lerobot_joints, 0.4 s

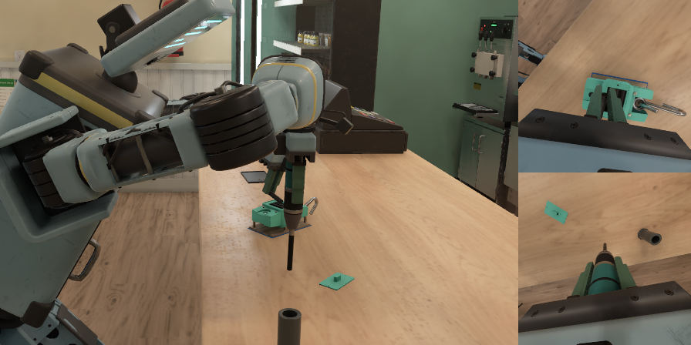R joints 142 36 -94 106 -70 94 -110, 468 -147 261, 0 0 -100, 1 -100 0, 36. L joints 112 58 -82 95 90 -109 -18, 477 382 113, -29 12 -95, 80 57 -17, 12. Torso joints 362. Base. Camera 303 -1183 578, 9 96 -26, 100 -9 2
{"right_j1.pos": 142.2, "right_j2.pos": 36.3, "right_j3.pos": -93.7, "right_j4.pos": 106.4, "right_j5.pos": -70.3, "right_j6.pos": 93.9, "right_j7.pos": -110.2, "right_grip.pos": 33, "left_j1.pos": 112.0, "left_j2.pos": 57.6, "left_j3.pos": -82.5, "left_j4.pos": 94.9, "left_j5.pos": 90.4, "left_j6.pos": -108.7, "left_j7.pos": -18.3, "left_grip.pos": 11, "t1.pos": 362.3, "forward.pos": 0.0, "left.pos": 0.0, "turn_left.pos": 0.0}

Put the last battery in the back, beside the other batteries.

{"right_j1.pos": 142.3, "right_j2.pos": 36.2, "right_j3.pos": -93.6, "right_j4.pos": 106.3, "right_j5.pos": -70.2, "right_j6.pos": 94.0, "right_j7.pos": -110.2, "right_grip.pos": 0, "left_j1.pos": 114.9, "left_j2.pos": 57.7, "left_j3.pos": -87.7, "left_j4.pos": 93.3, "left_j5.pos": 91.1, "left_j6.pos": -106.6, "left_j7.pos": -15.4, "left_grip.pos": 7, "t1.pos": 362.5, "forward.pos": 0.0, "left.pos": 0.2, "turn_left.pos": 0.0}
